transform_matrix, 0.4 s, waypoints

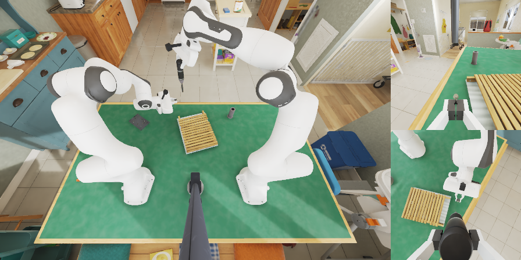R 605 87 1204, -23 41 -88, 87 50 1, 36. L 588 151 917, 26 -96 -13, -97 -26 0, 2. Head 0 60. Camera -93 0 1656, 50 0 -87, 0 -100 0
right matrix: -0.441 0.867 -0.230 0.605 0.764 0.498 0.411 0.087 0.471 0.005 -0.882 1.204; gripper: 0.036
left matrix: 0.035 -0.966 0.255 0.588 -0.130 -0.258 -0.957 0.151 0.991 0.000 -0.135 0.917; gripper: 0.002
head: -0.001 1.048

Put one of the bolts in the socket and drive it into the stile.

right matrix: -0.441 0.867 -0.230 0.595 0.764 0.498 0.411 0.121 0.471 0.005 -0.882 1.192; gripper: 0.026
left matrix: 0.035 -0.966 0.255 0.588 -0.130 -0.258 -0.957 0.151 0.991 0.000 -0.134 0.917; gripper: 0.000
head: -0.002 1.049
